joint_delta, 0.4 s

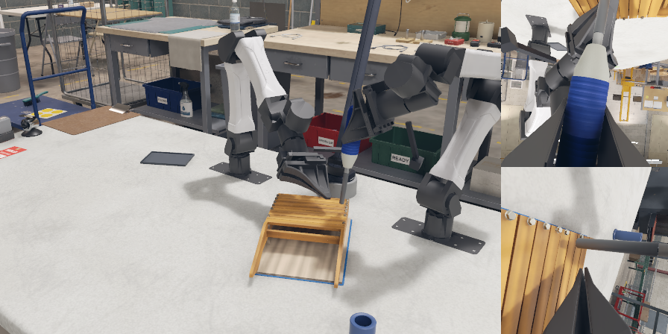R joints 67 -3 138 -13 103 88, 224 101 107, 53 68 -51, 17 50 85, 3. L joints 13 -39 119 67 31 -57, 199 139 241, 10 -90 -43, 99 6 9, 37. Camera 1151 657 618, -71 -59 -38, -64 77 -2

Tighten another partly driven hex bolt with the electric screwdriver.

L504511509509509510490
